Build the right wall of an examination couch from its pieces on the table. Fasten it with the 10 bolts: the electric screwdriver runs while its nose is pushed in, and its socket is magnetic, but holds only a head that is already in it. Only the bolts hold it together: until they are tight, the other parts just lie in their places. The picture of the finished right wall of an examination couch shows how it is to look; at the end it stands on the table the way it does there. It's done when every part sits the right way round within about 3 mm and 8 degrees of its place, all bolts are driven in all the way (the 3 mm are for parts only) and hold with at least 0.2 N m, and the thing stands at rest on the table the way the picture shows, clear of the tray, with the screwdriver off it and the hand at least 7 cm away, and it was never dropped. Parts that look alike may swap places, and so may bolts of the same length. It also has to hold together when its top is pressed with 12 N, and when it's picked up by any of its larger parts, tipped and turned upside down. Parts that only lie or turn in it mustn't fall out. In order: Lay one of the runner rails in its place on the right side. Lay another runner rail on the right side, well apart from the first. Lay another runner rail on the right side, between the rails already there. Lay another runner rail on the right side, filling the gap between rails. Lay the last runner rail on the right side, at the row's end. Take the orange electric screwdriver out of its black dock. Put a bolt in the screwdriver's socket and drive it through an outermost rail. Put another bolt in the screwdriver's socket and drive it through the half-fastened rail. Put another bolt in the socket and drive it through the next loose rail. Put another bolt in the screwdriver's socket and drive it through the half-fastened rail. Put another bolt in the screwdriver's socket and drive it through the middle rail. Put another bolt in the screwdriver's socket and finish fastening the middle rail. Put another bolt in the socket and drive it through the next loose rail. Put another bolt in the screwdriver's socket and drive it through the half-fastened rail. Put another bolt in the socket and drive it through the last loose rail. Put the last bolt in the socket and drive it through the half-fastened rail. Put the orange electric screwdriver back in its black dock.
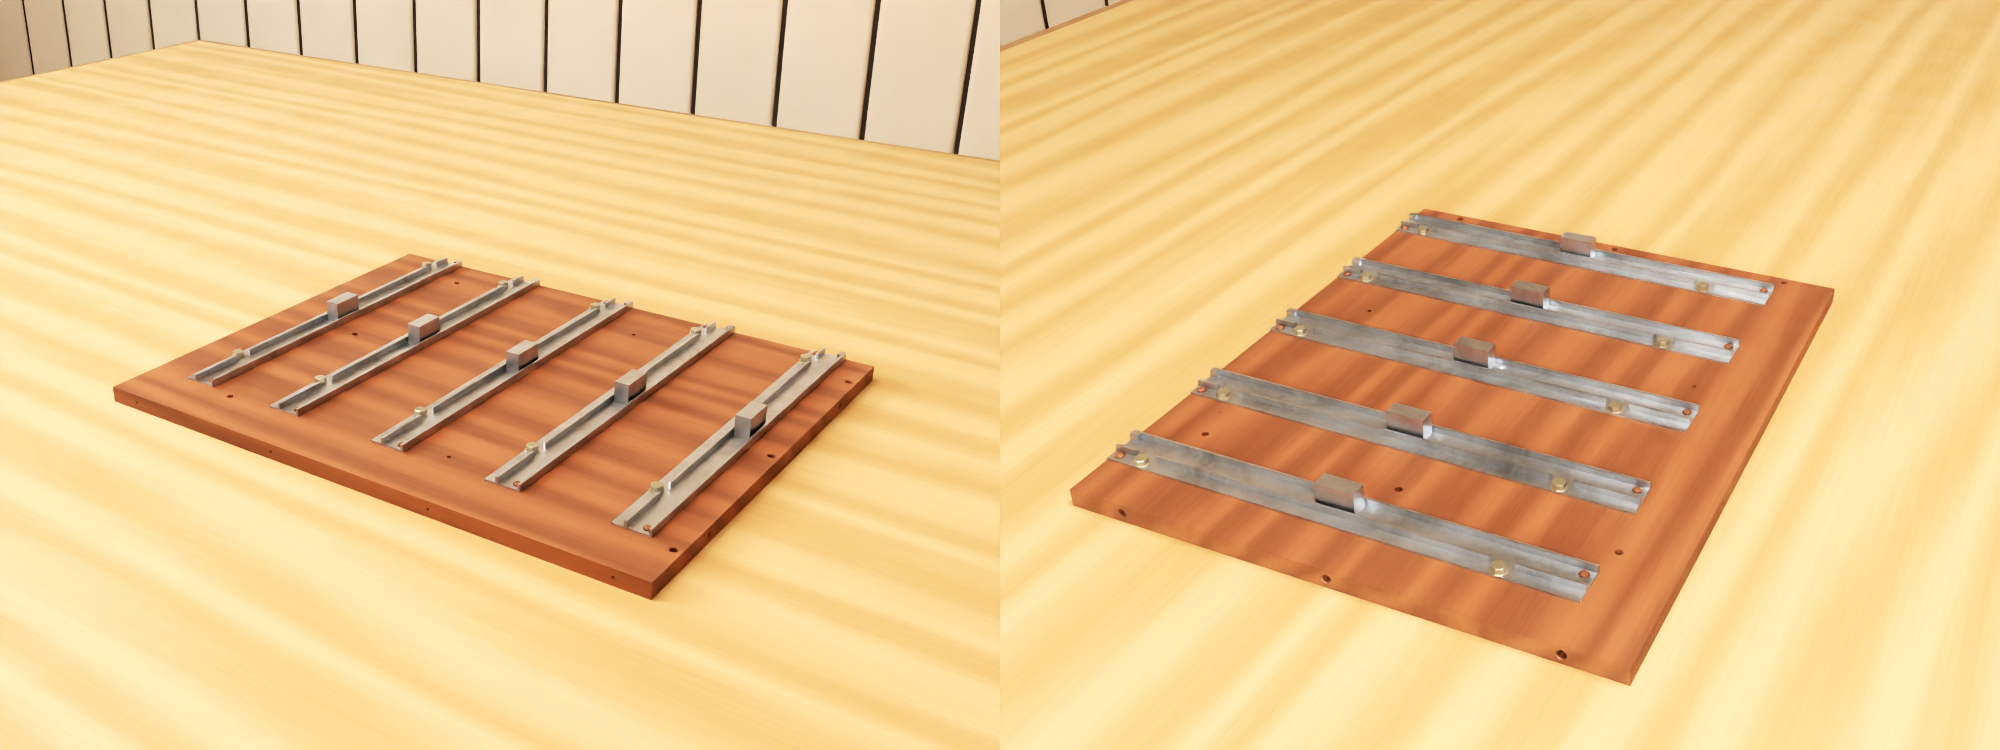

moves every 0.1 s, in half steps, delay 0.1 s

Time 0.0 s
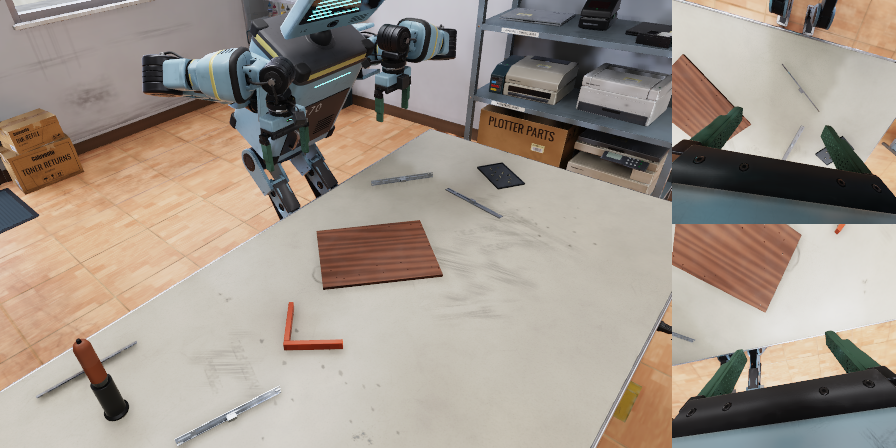C536 R458646523500600500431500428110e384595545 L531647589499600500568501573110e575616647

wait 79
R499502499
R496502496500502497500
R493504496501506496500e487508502
R491506495503506494500
R490508493503506494500e483514507
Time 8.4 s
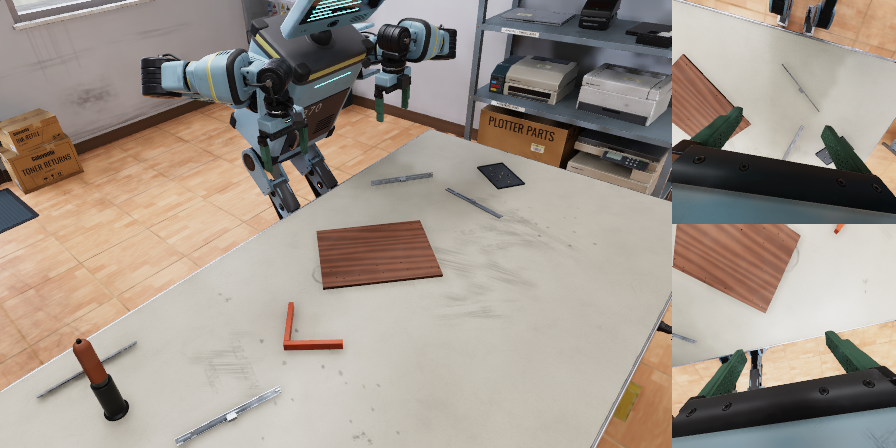C536 R457647522502600501429502429110e381598545 L531647589499600500568501573110e575615647

R487510494504508493500e481516507
R485510492502508491500
R487514491504510490500e478524504
R490520493507510490500
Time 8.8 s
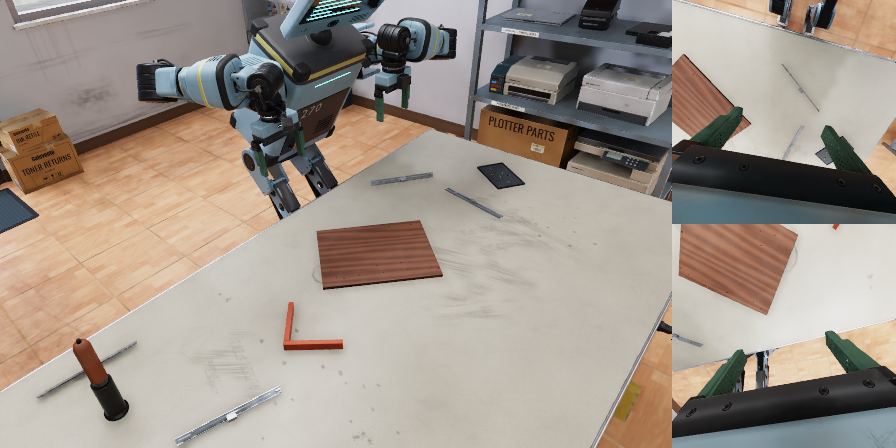C536 R454649520508600503426508434110e376603546 L531647589499600500568501573110e575615647

R493520493505508488500e479530505
R495524493505508488500
R500526497506508487500e482540500
R504528498508508485500
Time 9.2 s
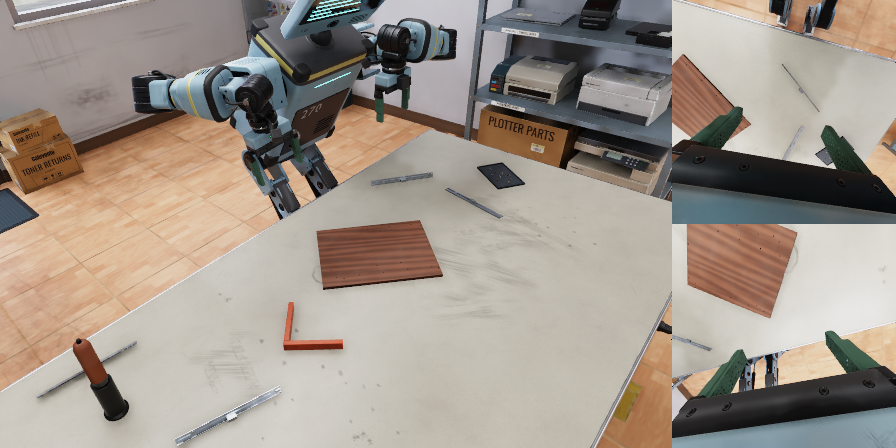C536 R453654519518598506422518440110e372611547 L531647589499600500568501573110e575615647

R508532500509508487500
R517536502512506487500e495552493
R523536504512504487500e501560487
R529536507511504488500e506558484
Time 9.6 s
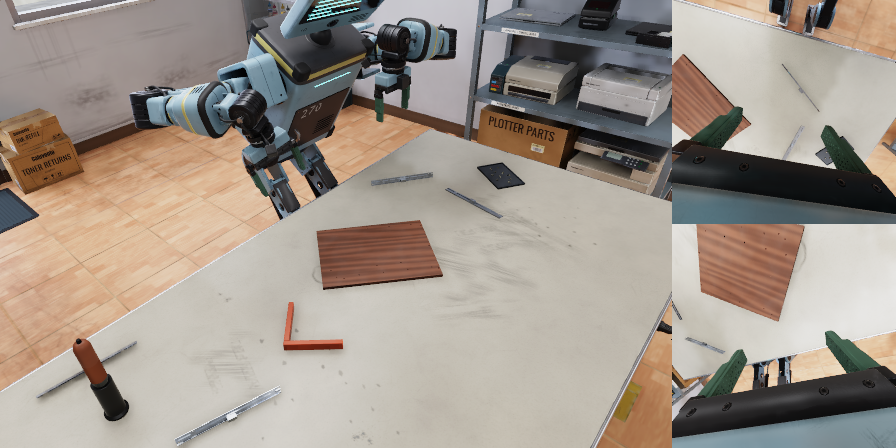C536 R455662519529595513422531446110e371622545 L531648589499600500568501573110e575616647

R537534509509502490500
R545538516511498491500
R552534517511496491500e529552477
R558532520510496492500e536544475
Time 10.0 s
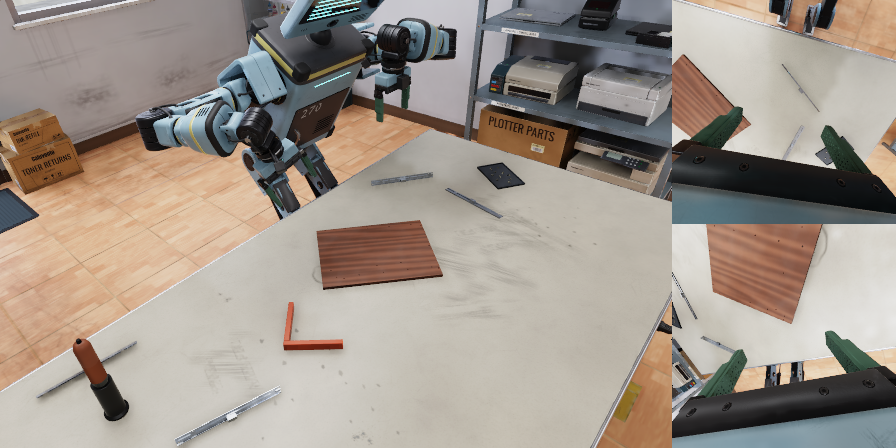C536 R464669522536591521425541449110e375634541 L531648589499600500568501573110e575615647

R562528524507494495500e541534472
R564528528507492498500e549532469
R565524529506490503500e556526467
R562524526503490505500e562516470
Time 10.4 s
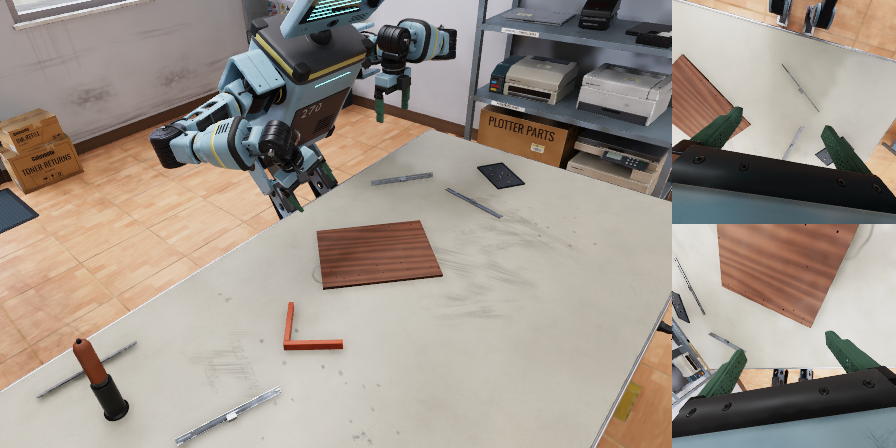C536 R479676528536589529429546447110e386641534 L531647589499600500568501573110e575616647

R558524528500492508500e562508473
R554524527498492511500e564500474
R551520524495490512500e565496475
R548514522492490512500e564488480
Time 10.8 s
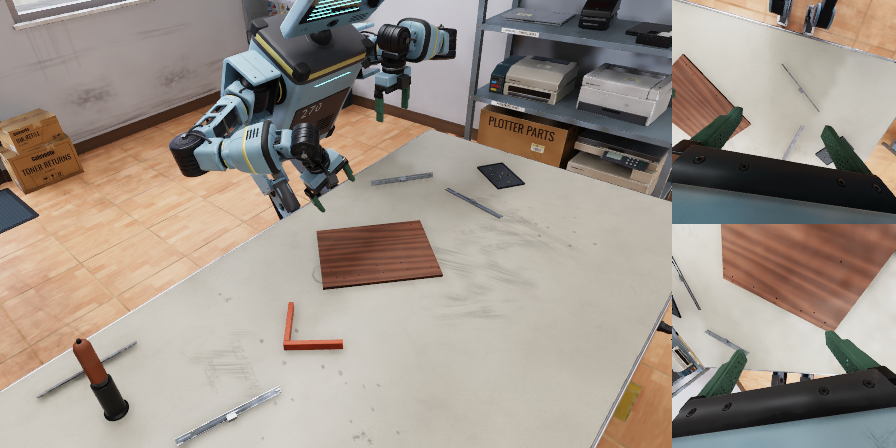C536 R490681533528591530429541442110e401641528 L531648589499600500568500573110e575616647

R542512519489492512500e561480483
R538510515488492513500e559474486
R532508510485492514500e556474489
R527504506485494514500e552470490
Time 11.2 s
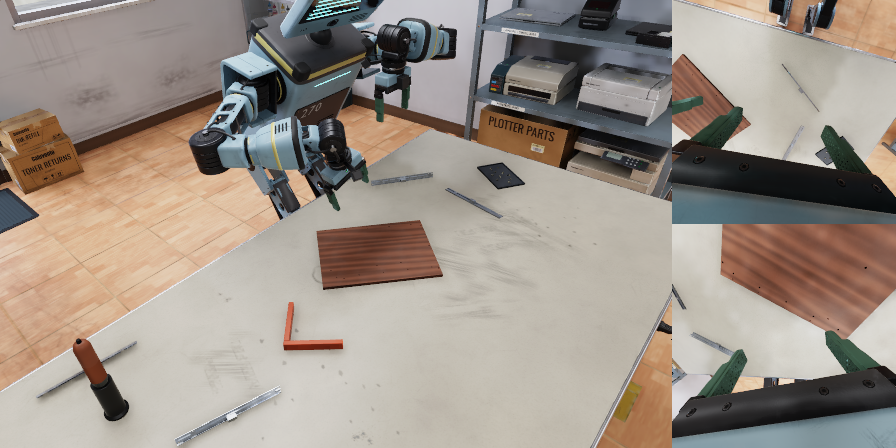C536 R499683537517596524430529435110e414636525 L531647589499600500568501573110e575615647

R521504503485496514500e546468493
R518500500485496511500e541468496
R517498496485496508500e535468500
R512500495485498508500e531472501
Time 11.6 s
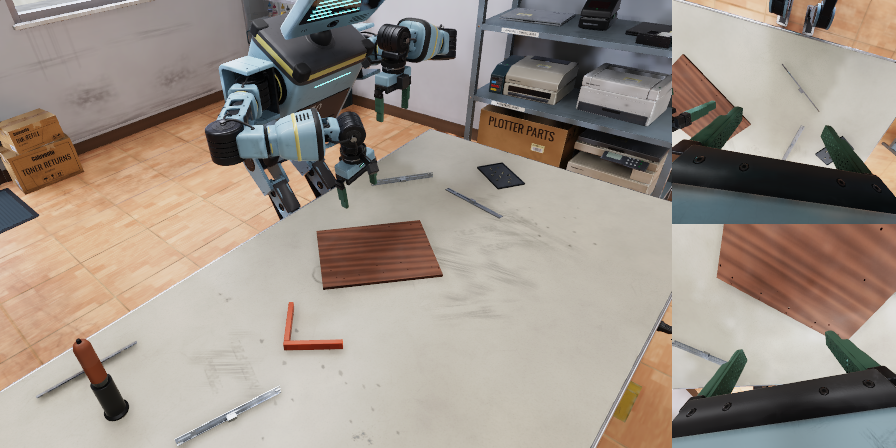C536 R504684537507599513430514430110e423629524 L531647589499600500568501573110e575615647

R511498494486498509500e528472501
R508500494488498508500
R505498494490498505500e516482501
R503496494493500502500
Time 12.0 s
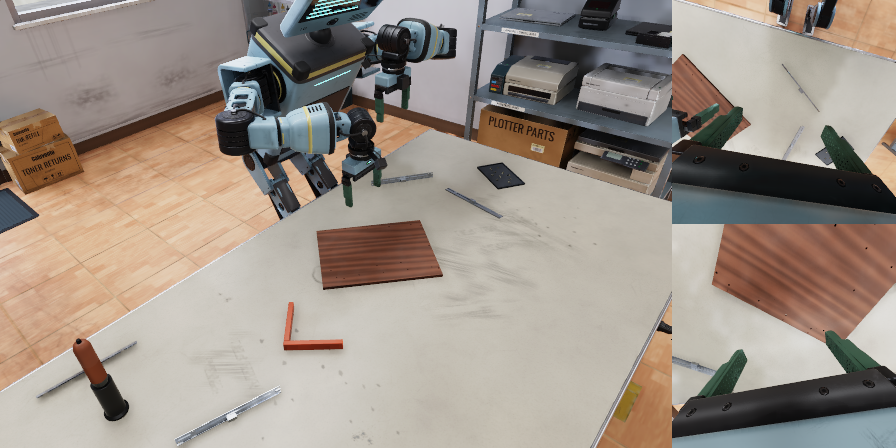C536 R506684536501600502431502428110e429624524 L531648589499600500568501573110e575616647

R500496497495500503500
R501496499
hold
hold
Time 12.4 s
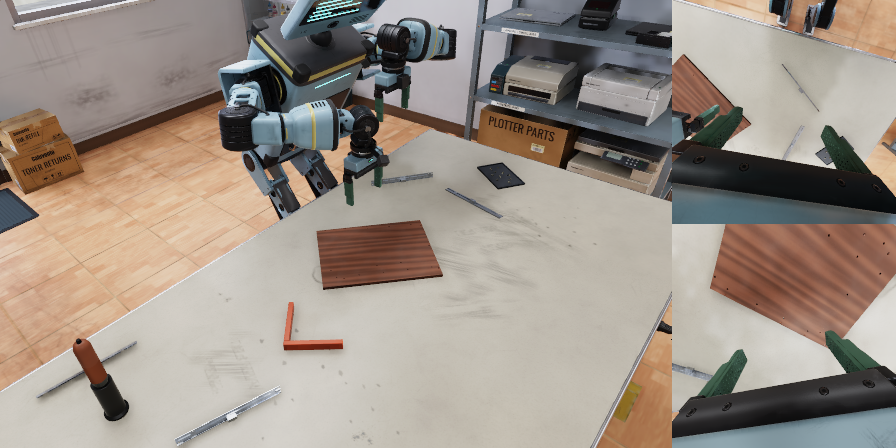C536 R506683535499600500431500428110e430623525 L531647589499600500568501573110e575616647

hold
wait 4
L500502500500504500460
L500512503501520501460e502486507
Re501494501 L497524506503540500460e504472514
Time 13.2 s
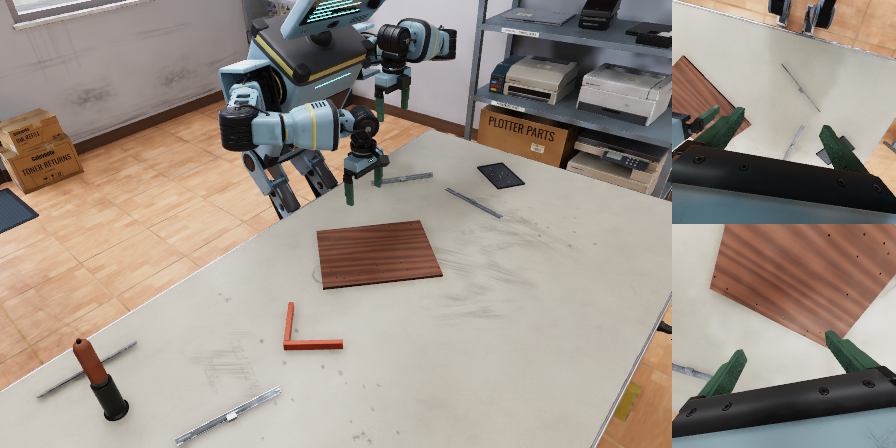C536 R506683535499600500431500428110e430624525 L531649589499600501573500568090e575615648

L496538510504558501460e505490510
L496550510506568503460
L496566513506572505463
L494570513504574504500
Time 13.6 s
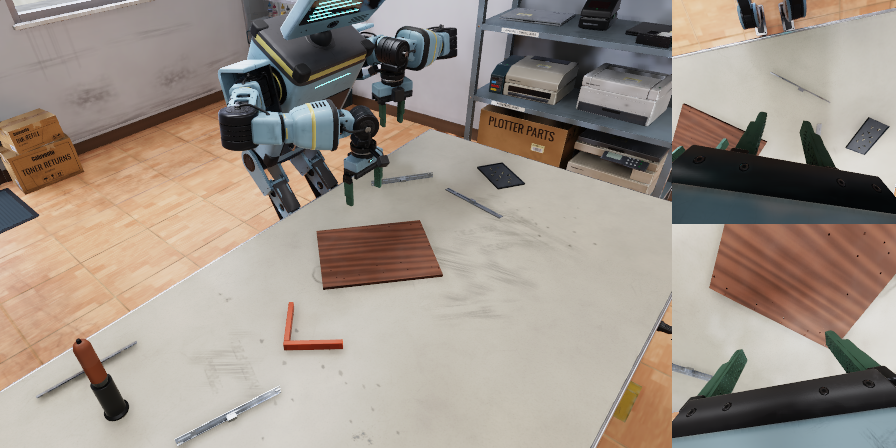C536 R506683535500600500431500428110e430623525 L530662592498600506598501519026e577618648

L495574514504572504500e508546500
R500500500e500498500 L494574516506572505500
L494574516505574507500
L492574515503574508500
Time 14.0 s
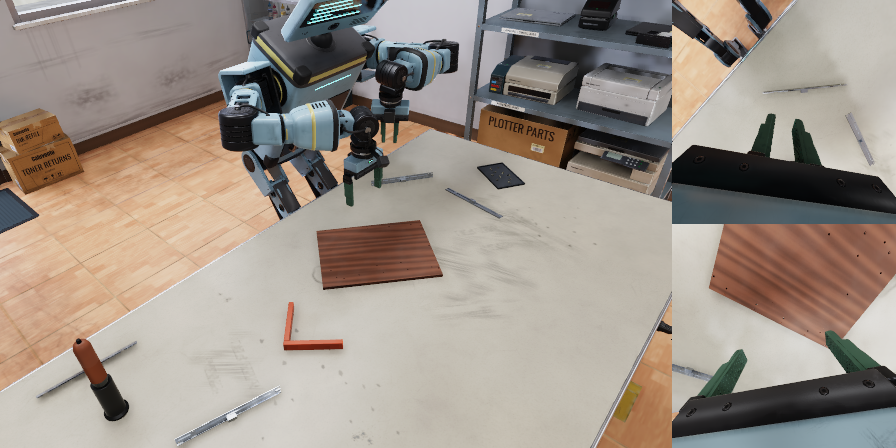C536 R506683535500600500431500428110e430623525 L528676594498600510596505471025e578629648

L494578516505572510500
L492574515505572510500
L492570515503572508500e497536503
L494566513503572508500
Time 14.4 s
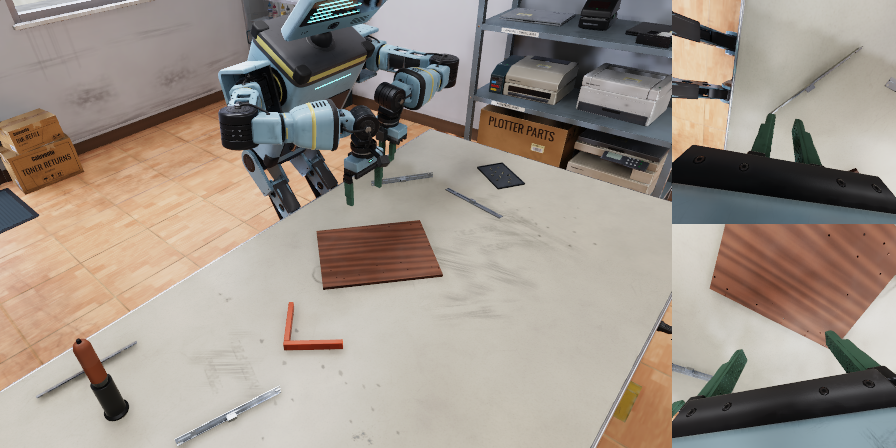C536 R506683535499600500431500428110e430622525 L527692598498599515565513425025e578639649

L495556512503568511500
L496548510503560511500
L499534507502548507500
L499524504500534506500
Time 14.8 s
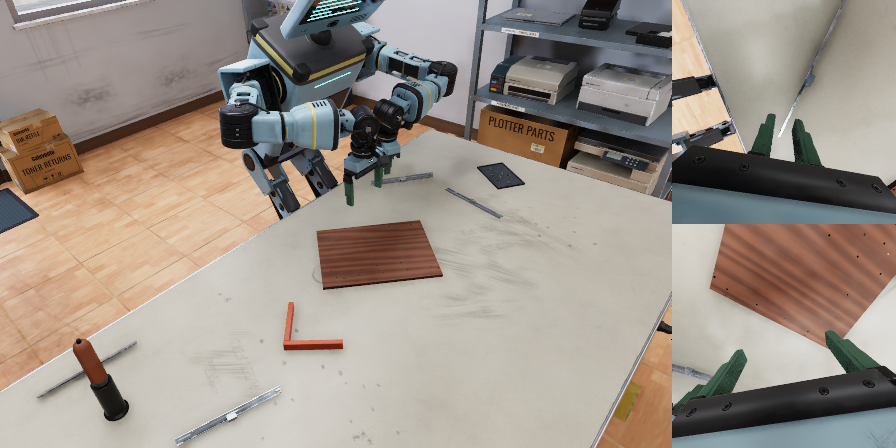C536 R506683535499600500431500427110e430622525 L526703600498598518522518404025e577645649

L499512501502518504500
hold
hold
hold
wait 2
